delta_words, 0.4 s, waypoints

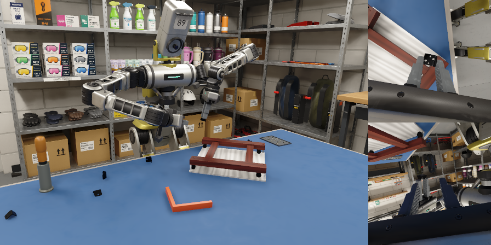R -8 320 1173, 48 33 82, -87 3 49, 37. L 101 316 1286, -24 97 -5, -15 1 99, 23. Base. Camera 507, 0 26 96, 100 -1 0

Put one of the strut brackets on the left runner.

R left 34 down 32 near 2 tipnear 24 ccw 29 tipleft 6 L right 11 down 63 away 49 cw 21 tipright 13 close 3 B500500500
